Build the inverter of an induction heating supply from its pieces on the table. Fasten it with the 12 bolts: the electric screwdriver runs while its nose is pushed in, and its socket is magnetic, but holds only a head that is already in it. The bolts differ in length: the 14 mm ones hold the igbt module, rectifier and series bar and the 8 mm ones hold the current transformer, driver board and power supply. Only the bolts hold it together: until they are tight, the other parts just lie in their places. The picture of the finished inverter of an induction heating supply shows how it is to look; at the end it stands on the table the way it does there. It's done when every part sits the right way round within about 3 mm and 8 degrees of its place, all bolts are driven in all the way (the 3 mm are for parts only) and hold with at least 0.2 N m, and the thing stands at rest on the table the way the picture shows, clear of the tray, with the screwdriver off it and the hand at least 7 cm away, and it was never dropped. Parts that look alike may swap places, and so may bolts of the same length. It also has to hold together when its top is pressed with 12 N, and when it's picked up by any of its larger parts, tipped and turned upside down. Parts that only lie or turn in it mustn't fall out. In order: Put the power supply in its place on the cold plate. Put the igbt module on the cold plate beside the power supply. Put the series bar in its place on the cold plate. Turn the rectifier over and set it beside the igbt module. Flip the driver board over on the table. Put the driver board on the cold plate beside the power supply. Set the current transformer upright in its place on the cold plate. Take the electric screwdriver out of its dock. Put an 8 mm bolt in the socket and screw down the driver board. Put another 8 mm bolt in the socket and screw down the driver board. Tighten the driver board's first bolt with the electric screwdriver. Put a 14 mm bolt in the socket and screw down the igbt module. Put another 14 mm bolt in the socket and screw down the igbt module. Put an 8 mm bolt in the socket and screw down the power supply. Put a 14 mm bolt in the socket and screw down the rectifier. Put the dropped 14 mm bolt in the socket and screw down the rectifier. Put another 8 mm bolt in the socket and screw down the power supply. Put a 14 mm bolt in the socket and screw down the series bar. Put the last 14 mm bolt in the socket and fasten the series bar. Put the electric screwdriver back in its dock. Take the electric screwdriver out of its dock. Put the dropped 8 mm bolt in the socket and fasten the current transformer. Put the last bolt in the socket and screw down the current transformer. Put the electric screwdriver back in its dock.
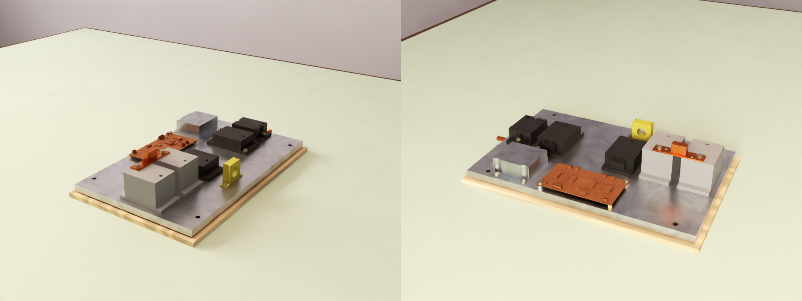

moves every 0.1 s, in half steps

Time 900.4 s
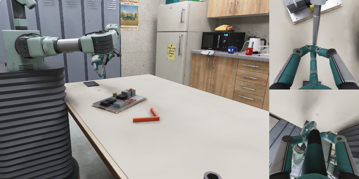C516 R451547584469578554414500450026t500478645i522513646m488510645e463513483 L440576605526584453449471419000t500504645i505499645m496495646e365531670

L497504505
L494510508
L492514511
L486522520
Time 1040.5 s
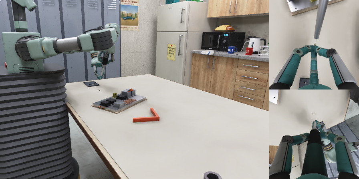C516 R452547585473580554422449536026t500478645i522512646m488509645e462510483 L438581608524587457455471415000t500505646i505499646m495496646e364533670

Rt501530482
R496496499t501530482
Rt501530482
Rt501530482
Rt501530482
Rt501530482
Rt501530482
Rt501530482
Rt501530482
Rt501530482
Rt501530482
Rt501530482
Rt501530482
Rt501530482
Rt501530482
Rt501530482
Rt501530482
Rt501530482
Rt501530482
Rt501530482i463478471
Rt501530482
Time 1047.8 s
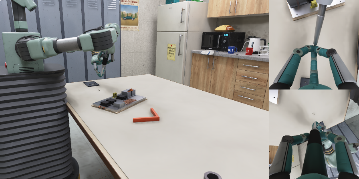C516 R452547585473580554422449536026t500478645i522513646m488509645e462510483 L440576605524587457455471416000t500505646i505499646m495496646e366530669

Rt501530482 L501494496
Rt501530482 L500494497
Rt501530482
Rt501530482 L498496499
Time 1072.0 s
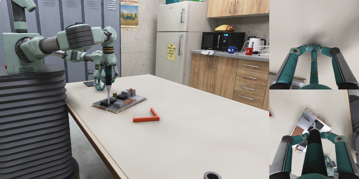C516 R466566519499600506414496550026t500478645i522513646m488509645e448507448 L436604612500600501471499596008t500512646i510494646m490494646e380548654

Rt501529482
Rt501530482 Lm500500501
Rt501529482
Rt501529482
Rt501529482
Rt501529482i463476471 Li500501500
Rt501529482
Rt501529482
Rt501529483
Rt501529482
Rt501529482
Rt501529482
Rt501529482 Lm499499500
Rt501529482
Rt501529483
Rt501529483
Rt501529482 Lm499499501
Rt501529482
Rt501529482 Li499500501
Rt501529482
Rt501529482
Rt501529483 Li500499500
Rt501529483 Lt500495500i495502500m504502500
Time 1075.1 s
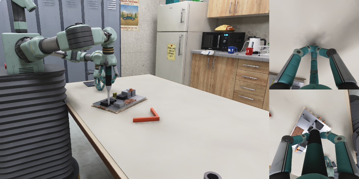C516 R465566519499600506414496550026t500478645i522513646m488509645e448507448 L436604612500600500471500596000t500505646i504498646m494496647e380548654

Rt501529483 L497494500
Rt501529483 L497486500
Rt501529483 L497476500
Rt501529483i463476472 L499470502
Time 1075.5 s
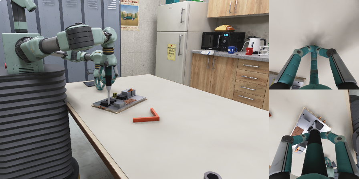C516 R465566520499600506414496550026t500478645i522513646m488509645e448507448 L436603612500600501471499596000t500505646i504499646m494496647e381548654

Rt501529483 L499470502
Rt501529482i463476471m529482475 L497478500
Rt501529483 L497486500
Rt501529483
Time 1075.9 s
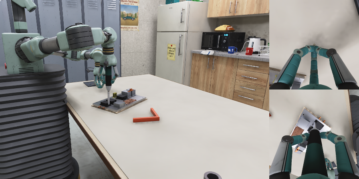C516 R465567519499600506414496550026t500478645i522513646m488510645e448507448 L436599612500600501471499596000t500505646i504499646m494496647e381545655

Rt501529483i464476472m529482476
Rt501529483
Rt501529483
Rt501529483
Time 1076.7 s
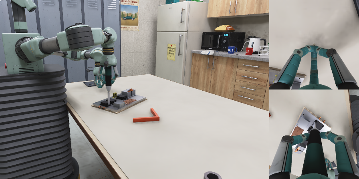C516 R465567519499600506414496550026t500478645i522512646m488510645e448507447 L436599612500600501471499596000t500505646i504499646m494496647e381545655

Rt501529483
Rt501529483
Rt501529483
Rt501529483
Rt501529483
Rt501529483
Rt501529483i463476471
Rt501529483
Rt501529483
Rt501529483i463477472
Rt501529483
Rt501529483
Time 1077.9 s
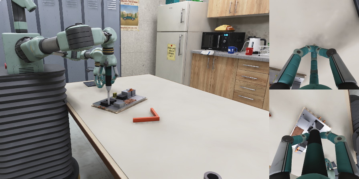C516 R465567519499600506414496550026t500478645i522513646m488509645e448507447 L436599612500600501471499596000t500505646i504499646m494496647e381545655

Rt501529483i463476471
Rt501529483
Rt501529483
Rt501529483i463476472
Rt501529483
Rt501529483
Rt501529483
Rt501529483
Rt501529483
Rt501529483
Rt501529483i463476471
Rt501529483
R497512500t501529483
R497526500t501529483
R497538500t501529483i463477472
R497544500i463479473m531480472
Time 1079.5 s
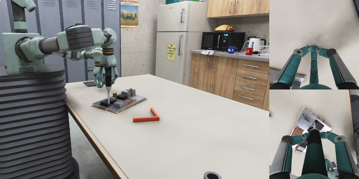C516 R465568520500600507414496550026t500478645i522512645m488510644e448508448 L436599612500600501471499596000t500505646i504499646m494496647e381545655

R498546499
R498546499
R500546497t500528484m530480473
hold
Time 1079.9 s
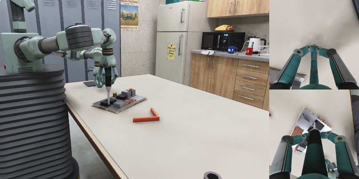C516 R465568520500600506414498550026t500478644i523513645m489509644e448508449 L436599612500600500471500596000t500505646i504499646m494496647e381545655

hold
hold
hold
hold
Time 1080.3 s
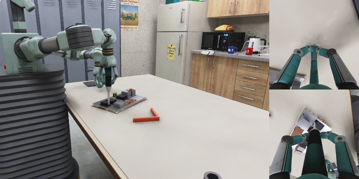C516 R465568520500600505414497550026t500478644i523513645m489509644e449508449 L436599612500600500471500596000t500505646i504499646m494496647e381545655

hold
R499546494
hold
hold
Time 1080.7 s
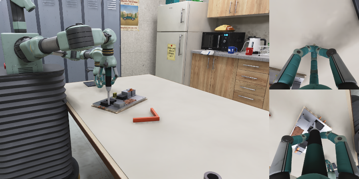C516 R465568520500600505414497550026t500478644i523513645m489509644e449508449 L436599612500600500471500596000t500505646i504499646m494496647e381545655

hold
hold
hold
hold
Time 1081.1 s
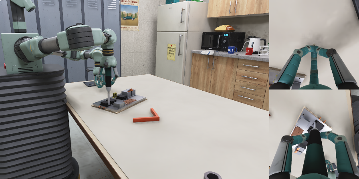C516 R465568520500600505414497550026t500478644i524512645m489510644e449508449 L436599612500600500471500596000t500505646i504499646m494496647e381545655

hold
hold
hold
hold
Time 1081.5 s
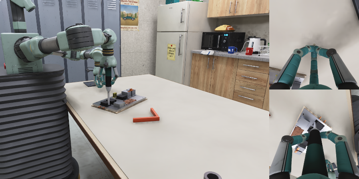C516 R465568520500600506414497550026t500478644i523512645m489510644e449508449 L436599612500600500471500596000t500505646i504499646m494496647e381545655

hold
hold
hold
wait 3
R497536493 L502494497
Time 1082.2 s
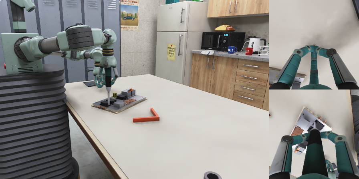C516 R465568520500600506414497550026t500478644i523512645m489510644e449508449 L436599612500600500471500596000t500505646i504499646m494496647e381545655

R497524493 L502488497
R497506493 L502480497498504499500
R497482493e496488495 L501474498498510499500
R496460495 L500468500497522498500
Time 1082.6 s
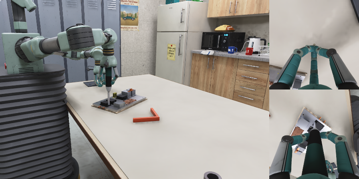C516 R466567520499600506414496550026t500478644i523513645m488510644e448508448 L437596612500600500473500596000t500505646i504499646m494496647e381544655

R495438497 L498464499497536498500
R496432499 L496468499496554495500
R496438502 L494472498493570493500
R496456502 L496480499492582490500
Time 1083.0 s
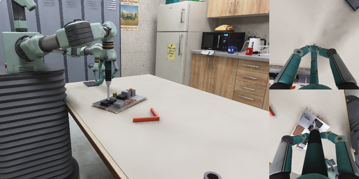C516 R465559519499600506414496550026t500478645i522513645m488510644e447504448 L437591612502600497503503600000t500505646i504499646m494496647e381539657

Rm531480473 L497486500492588490500
L498488499494592488500
L498490499494594488500
Ri463478473m531480472 L497490498495596487500
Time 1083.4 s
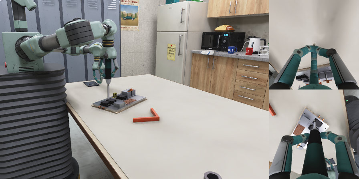C516 R466557519499600506414496550026t500478645i522513645m488510644e447503448 L437590611505599491551505586000t500505646i504499646m494496647e378536659

L497488498494596484500
L497490498495594482500
L496490499497594480500
L498490499498594479500
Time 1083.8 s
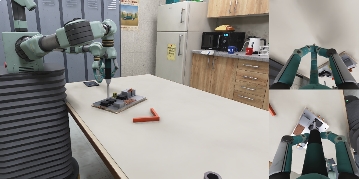C516 R465557519499600506414496550026t500478645i522513645m488510644e447503448 L437589611508599486584501554000t500505646i504499646m494496647e376533662

L498488499499594477500
L498488499499594477500
Ri464477473 L497490498500594476500
L497490498501594474500e489498509
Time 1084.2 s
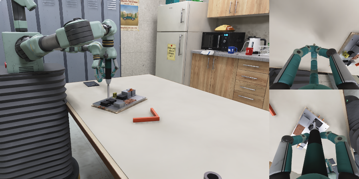C516 R465557519499600506414496550026t500478645i523513645m488510644e447503448 L437587610512597480599488499000t500505646i504499646m494496647e374531664

L497488498502594472500
L498488499503592471500
L498488499502592470500
L498490499503592468500
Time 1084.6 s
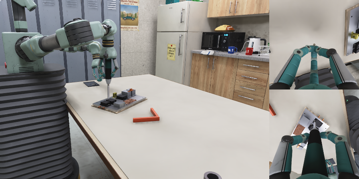C516 R465557519499600506414496550026t500478645i523513645m488510644e447503448 L437585610515595474583474451000t500505646i504499646m494496647e372530666

Rm531481472 L497490498503592468500
L497490498506590467500
L497490498507590466500
L498490496506590463500
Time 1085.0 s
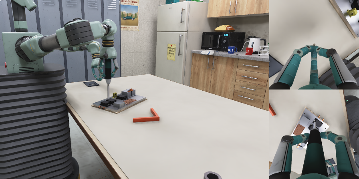C516 R465557519499600506414496550026t500478645i523513645m488510644e447503448 L437584609517594469550465421000t500505646i504499646m494496647e369529667

L498488499508588461500
L498488499509588460500
L498488499509588460500
L498490496509586460500
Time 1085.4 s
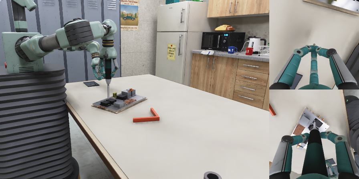C516 R465557519499600506414496550026t500478645i523513645m488510644e447503448 L438583608521591464492464407000t500505646i504499646m494496647e367528669

L497490498509582460500
L497492498509574462500
L497492498509564467500
L498494499507550473500
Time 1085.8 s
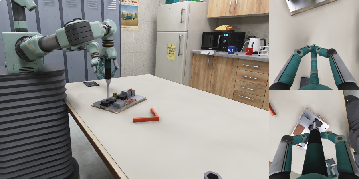C516 R465557519499600506414496550026t500478645i523513645m488510644e447503448 L438582608523588459454473415000t500505646i504499646m494496647e365528670

L498494499505536482500
L497496500504522488500
hold
hold
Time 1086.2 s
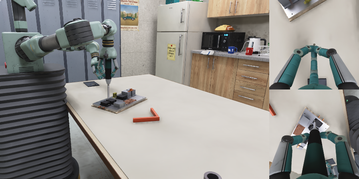C516 R465557519499600506414496550026t500478645i523513645m488510644e447503448 L438581608524587458439480424000t500505646i504499646m494496647e364528671

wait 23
Rm532481472
hold
hold
hold
hold
hold
hold
hold
Ri464477474
hold
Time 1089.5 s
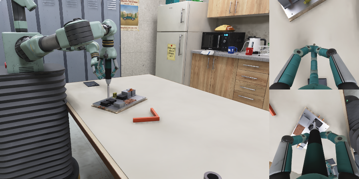C516 R465557519499600506414496550026t500478645i523512645m489510644e447503448 L438581608524587458439480424000t500505646i504499646m494496647e364528671

hold
Rm531480472
hold
hold
hold
hold
hold
Ri463478473
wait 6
R499492502
R499488502
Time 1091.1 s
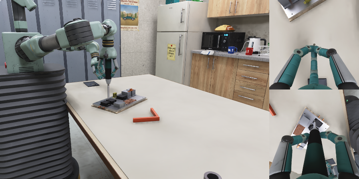C516 R466557519499600506414496550026t500478645i523512645m489510644e447503448 L438581608524587458439480424000t500505646i504499646m494496647e364528671

R497482508502498501500
R495478518503498502500
R490474535508496503500
R487470554511496505500
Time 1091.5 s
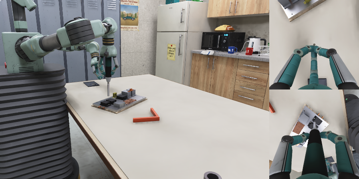C516 R465554523498600509413494549026t500478645i523512645m489510644e448502449 L438581608524587458439480424000t500505646i504499646m494496647e364528671

R482470575517494507500
R479474593522494511500e526492550
R477480606526492511500
R474484614528492512500
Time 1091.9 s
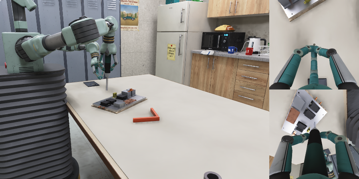C516 R463551535493598518412485546026t500478645i523512645m489510644e451501456 L438581608524587458439480424000t500505646i504499646m494496647e364528671

R472484620530490513500
R469484620530490513500
R471484621531490512500
R471486621531492512500
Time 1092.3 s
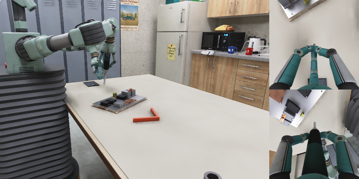C516 R458549557484593534411471536026t500478645i523512645m489510644e456503466 L438581608524587458439480424000t500505646i504499646m494496647e364528671

R472486620531492512500
R473486618531492512500
R476486608529492511500e521524568
R479488593526494508500
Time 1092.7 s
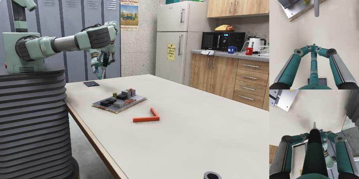C516 R454548576476585547412460527026t500478645i523512645m489510644e460507477 L438581608524587458439480424000t500505646i504499646m494496647e364528671

R483488573520496507500
R486490551514498505500
R491492533 L498496499
hold
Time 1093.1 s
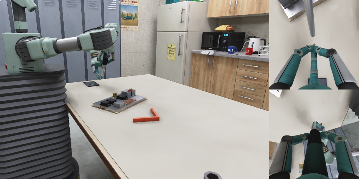C516 R452547584473580553413456523026t500478645i523512645m489510644e462509483 L438581608524587458439480424000t500505646i504499646m494496647e364529671

hold
R497496500503500500500
hold
hold
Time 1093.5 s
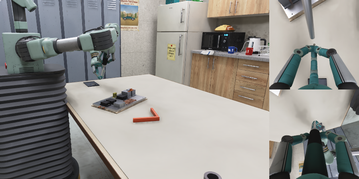C516 R452547585473580554413456522026t500478645i523512645m489510644e462510483 L438581608524587458439480424000t500505646i504499646m494496647e364529671

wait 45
Rm530479473
hold
Rt500529483
L500494497498500499500
L502488494497500498500
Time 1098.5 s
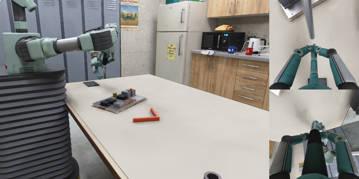C516 R452547585473580554413456522026t500478645i523512645m489510644e462510483 L438581608524587458439480424000t500505646i504499646m494496647e364529671

L505480489495500497500
L508476486495500494500
L508476486
L506478487
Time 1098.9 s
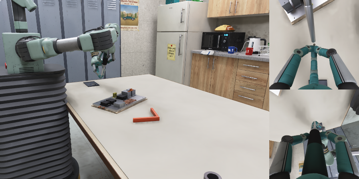C516 R452547585473580554413456522026t500478645i523512645m489510644e462510483 L440578606526586455438479424000t500505646i504499646m494496647e365529670

L504484491498502499500
L501488496
hold
hold
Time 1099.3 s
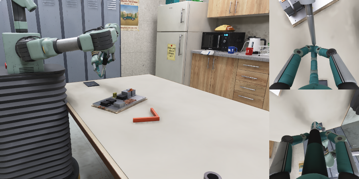C516 R452547585473580554413456522026t500478645i523512645m489510644e462510483 L440576605526585455437479425000t500505646i504499646m494496647e365528670

hold
hold
hold
hold
Rm530480473
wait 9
L497496498
L498496496
hold
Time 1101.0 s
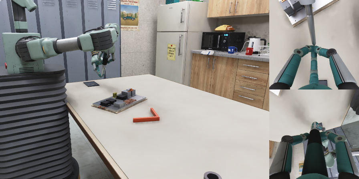C516 R452547585473580554413456522026t500478645i523512645m489510644e462510483 L440576605526585455437479425000t500505646i504499646m494496647e365528670

L500496497
L500496497
L500494497
hold
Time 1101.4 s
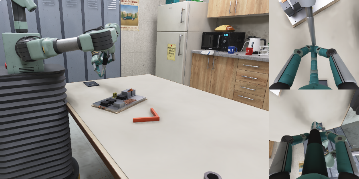C516 R452547585473580554413456522026t500478645i523512645m489510644e462510483 L440576605526585455437479425000t500505646i504499646m494496647e366528670

L500494500
L499496502
L497496500
hold
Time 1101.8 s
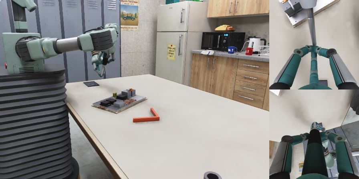C516 R452547585473580554413456522026t500478645i523512645m489510644e462510483 L441576605526585455437479425000t500505646i504499646m494496647e366527670

L494498498
L495498497
hold
L500500497
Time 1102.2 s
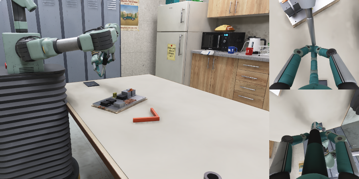C516 R452547585473580554413456522026t500478645i523512645m489510644e462510483 L440576605526585455437479425000t500505646i504499646m494496647e366527670

L501498498
L502498501
L499496502
L496494502
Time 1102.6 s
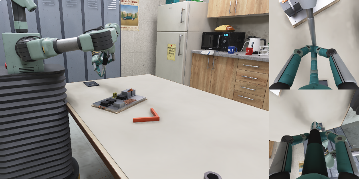C516 R452547585473580554413456522026t500478645i523512645m489510644e462510483 L441576605526585455437479425000t500505646i504499646m494496647e366527670

Ri462479473
L493496500
L494498498
Ri463478473 L496498495
